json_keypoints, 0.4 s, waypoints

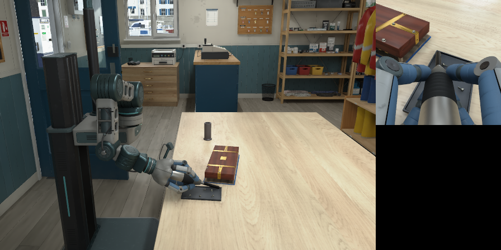R 433 -389 806, 88 15 -45, -13 -83 -55, 24, tips 0 -27 155, 28 0 156, 0 16 156, -15 0 156. Base. Camera 430 -1495 1374, -1 95 -30, 100 1 -1
{"arm": {"points": [327.5, -407.3, 859.5, 436.3, -370.9, 818.0, 430.5, -407.3, 794.0], "thumb": [0.0, -26.6, 155.2], "index": [27.7, 0.0, 155.8], "middle": [0.0, 16.3, 156.1], "ring": [-15.0, 0.0, 156.1]}, "base": [0.0, 0.0, 0.000]}

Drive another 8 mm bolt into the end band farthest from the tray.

{"arm": {"points": [330.2, -406.4, 859.9, 438.6, -376.7, 815.5, 431.0, -394.9, 794.3], "thumb": [0.0, 1.1, 140.2], "index": [-14.1, -11.0, 128.8], "middle": [-1.0, -14.6, 133.2], "ring": [18.8, -10.0, 131.2]}}
